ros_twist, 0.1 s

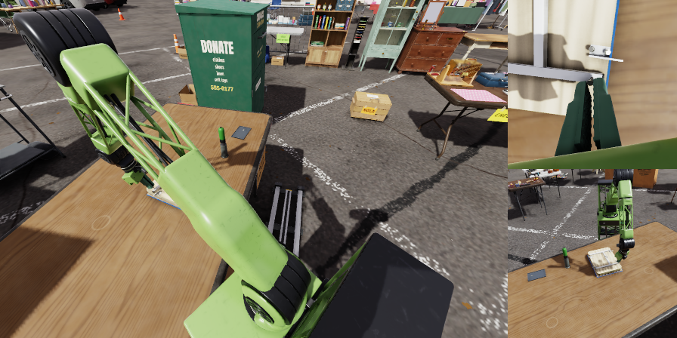R 775 77 65, -22 -21 -95, -67 74 -1, 6. Base. Camera -2 138 790, 51 -49 -71, -70 -72 0

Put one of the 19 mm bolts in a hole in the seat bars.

twist: {linear: {x: 0.002, y: 0.002, z: -0.004}, angular: {x: 0.00, y: 0.00, z: 0.00}}
gripper: {position: 0.000}
cmd_vel: {linear: {x: 0.000, y: 0.000}, angular: {z: 0.00}}
